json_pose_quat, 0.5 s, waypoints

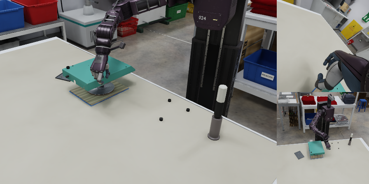R 582 -279 146, -15 4 -99, 98 17 -15, 16, tips 14 19 90, 14 60 91, 5 36 62, -8 34 55, -18 32 50. Base. Camera 1391 361 705, -74 -43 -51, -51 86 1
{"arm": {"position": [0.582, -0.279, 0.146], "rotation": [0.072, -0.645, -0.760, 0.035], "gripper": 0.016, "thumb": [0.014, 0.019, 0.090], "index": [0.014, 0.060, 0.091], "middle": [0.005, 0.036, 0.062], "ring": [-0.008, 0.034, 0.055], "little": [-0.018, 0.032, 0.050]}, "base": [0.000, 0.000, 0.000]}

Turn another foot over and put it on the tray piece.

{"arm": {"position": [0.544, -0.092, 0.088], "rotation": [0.117, -0.435, -0.893, -0.023], "thumb": [0.014, 0.020, 0.090], "index": [0.014, 0.059, 0.091], "ring": [-0.008, 0.034, 0.056], "little": [-0.018, 0.032, 0.049]}}
